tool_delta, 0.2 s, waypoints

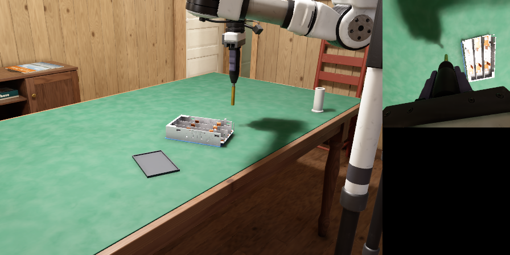R 154 238 1264, 0 100 0, -38 0 -93, 36. Base. Camera 1224, 0 35 94, 100 0 0

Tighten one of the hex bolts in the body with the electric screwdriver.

R466538504500500500464 B500500500
